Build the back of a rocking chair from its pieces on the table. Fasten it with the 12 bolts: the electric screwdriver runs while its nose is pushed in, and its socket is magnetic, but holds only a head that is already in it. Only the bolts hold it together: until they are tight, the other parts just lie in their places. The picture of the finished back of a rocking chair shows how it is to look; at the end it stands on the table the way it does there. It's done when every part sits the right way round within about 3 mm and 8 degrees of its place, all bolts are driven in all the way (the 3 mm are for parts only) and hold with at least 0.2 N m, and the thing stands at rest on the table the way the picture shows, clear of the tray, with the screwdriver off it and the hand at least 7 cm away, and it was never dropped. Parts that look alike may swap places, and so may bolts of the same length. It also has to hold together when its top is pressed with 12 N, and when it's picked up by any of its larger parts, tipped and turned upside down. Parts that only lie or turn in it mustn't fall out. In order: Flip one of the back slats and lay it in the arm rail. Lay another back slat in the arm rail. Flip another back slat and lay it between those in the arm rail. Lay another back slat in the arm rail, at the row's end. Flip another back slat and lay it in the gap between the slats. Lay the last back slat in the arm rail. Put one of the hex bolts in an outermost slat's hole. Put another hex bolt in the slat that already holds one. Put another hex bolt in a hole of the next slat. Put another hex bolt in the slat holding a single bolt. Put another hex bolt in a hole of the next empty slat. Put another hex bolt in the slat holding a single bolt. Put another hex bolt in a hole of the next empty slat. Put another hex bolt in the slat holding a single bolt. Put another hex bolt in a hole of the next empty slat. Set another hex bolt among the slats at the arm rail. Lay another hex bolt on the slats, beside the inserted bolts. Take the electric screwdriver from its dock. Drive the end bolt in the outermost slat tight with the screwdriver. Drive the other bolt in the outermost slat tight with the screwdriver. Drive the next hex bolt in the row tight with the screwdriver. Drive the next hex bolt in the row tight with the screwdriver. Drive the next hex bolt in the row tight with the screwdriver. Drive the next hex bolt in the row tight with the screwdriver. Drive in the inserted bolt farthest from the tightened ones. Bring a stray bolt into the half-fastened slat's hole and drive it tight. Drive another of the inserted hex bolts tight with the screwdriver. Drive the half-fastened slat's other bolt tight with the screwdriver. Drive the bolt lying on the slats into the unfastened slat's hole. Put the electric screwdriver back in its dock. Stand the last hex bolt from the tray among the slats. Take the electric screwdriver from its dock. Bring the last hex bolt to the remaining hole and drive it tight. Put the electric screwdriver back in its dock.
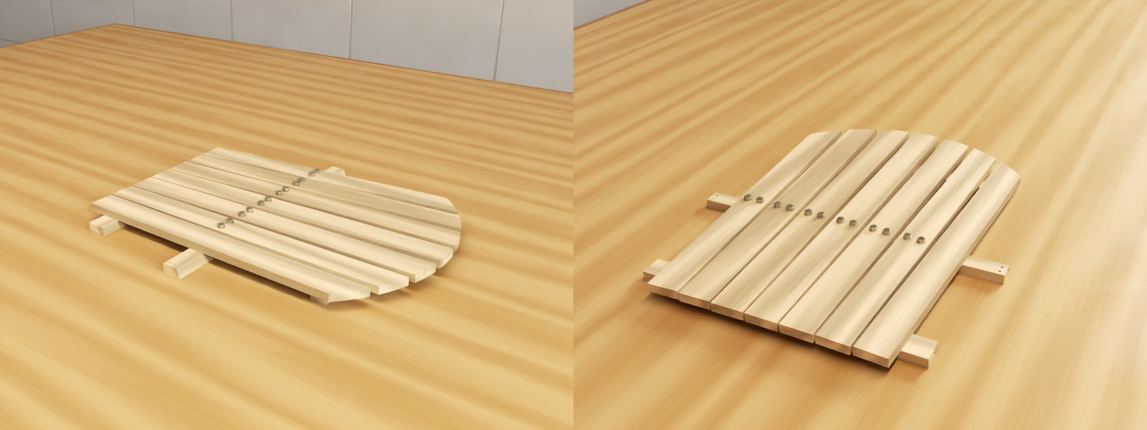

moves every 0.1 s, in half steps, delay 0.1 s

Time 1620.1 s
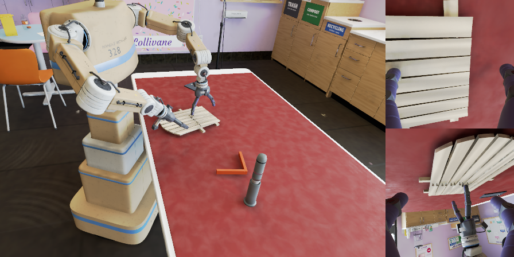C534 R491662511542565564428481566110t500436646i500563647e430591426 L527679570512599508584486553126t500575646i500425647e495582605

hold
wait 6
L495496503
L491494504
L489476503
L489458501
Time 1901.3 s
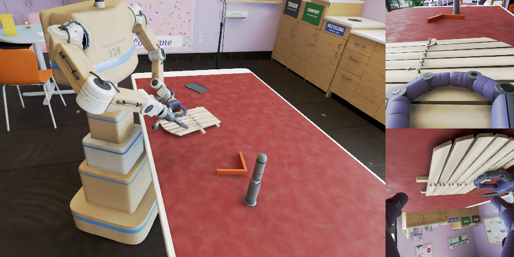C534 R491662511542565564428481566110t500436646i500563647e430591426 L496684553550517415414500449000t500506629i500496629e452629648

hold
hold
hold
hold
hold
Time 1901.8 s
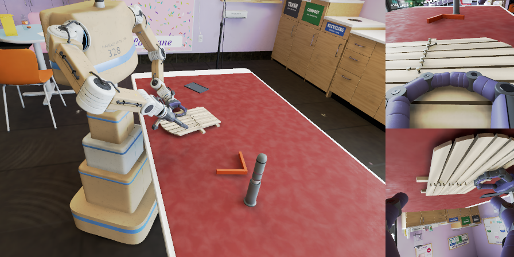C534 R491662511542565564428481566110t500436646i500563647e430591426 L496684553550517415414500449000t500506629i500496629e452629648

hold
hold
hold
hold
hold
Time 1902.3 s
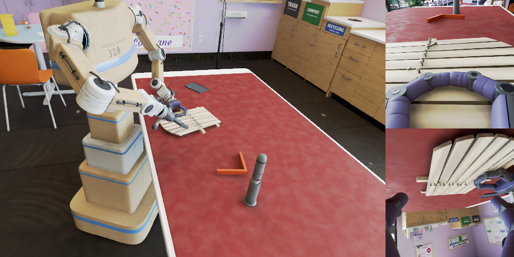C534 R491662511542565564428481566110t500436646i500563647e430591426 L496684553550517415414500449000t500506629i500496629e452629648

hold
hold
hold
hold
hold
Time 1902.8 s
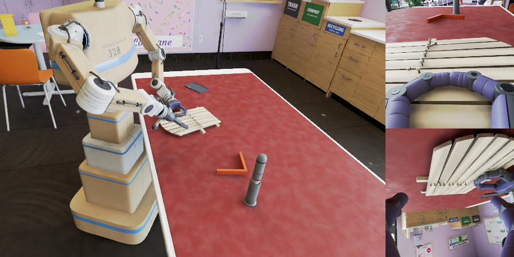C534 R491662511542565564428481566110t500436646i500563647e430591426 L496684553550517415414500449000t500506629i500496629e452629648

hold
hold
hold
hold
hold
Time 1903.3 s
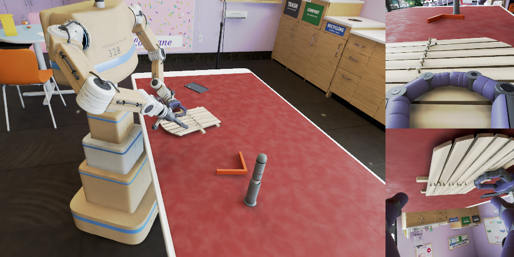C534 R491662511542565564428481566110t500436646i500563647e430591426 L496684553550517415414500449000t500506629i500496629e452629648

hold
hold
hold
hold
hold
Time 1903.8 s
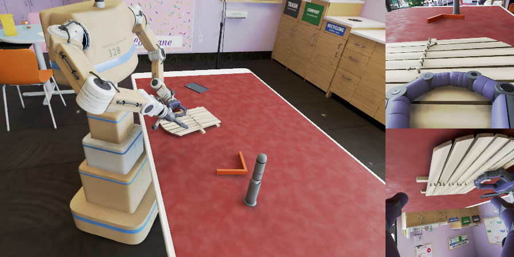C534 R491662511542565564428481566110t500436646i500563647e430591426 L496684553550517415414500449000t500506629i500496629e452629648

hold
hold
hold
hold
hold
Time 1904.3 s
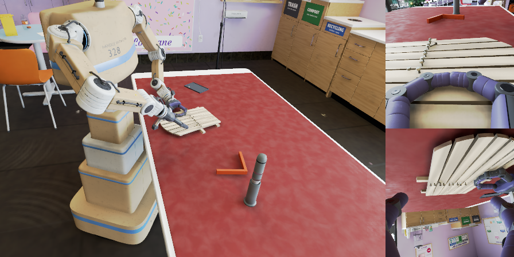C534 R491662511542565564428481566110t500436646i500563647e430591426 L496684553550517415414500449000t500506629i500496629e452629648

hold
hold
hold
hold
hold
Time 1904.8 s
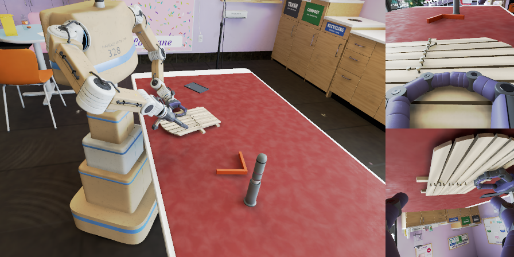C534 R491662511542565564428481566110t500436646i500563647e430591426 L496684553550517415414500449000t500506629i500496629e452629648

hold
hold
hold
hold
hold
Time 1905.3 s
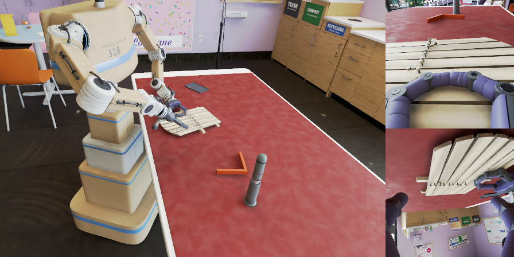C534 R491662511542565564428481566110t500436646i500563647e430591426 L496684553550517415414500449000t500506629i500496629e452629648

hold
hold
hold
hold
hold
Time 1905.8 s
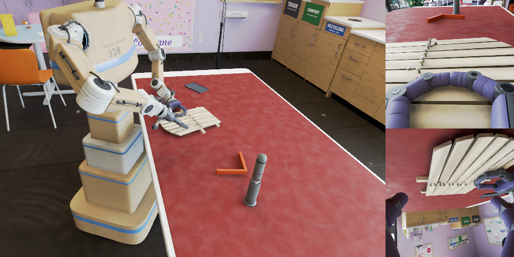C534 R491662511542565564428481566110t500436646i500563647e430591426 L496684553550517415414500449000t500506629i500496629e452629648

hold
hold
hold
hold
hold
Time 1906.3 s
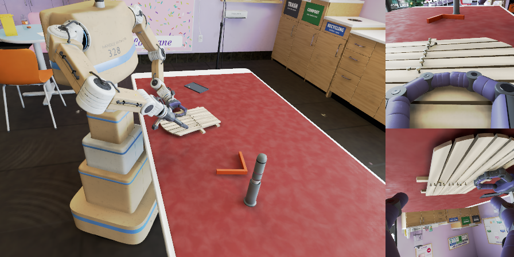C534 R491662511542565564428481566110t500436646i500563647e430591426 L496684553550517415414500449000t500506629i500496629e452629648

hold
hold
hold
hold
hold
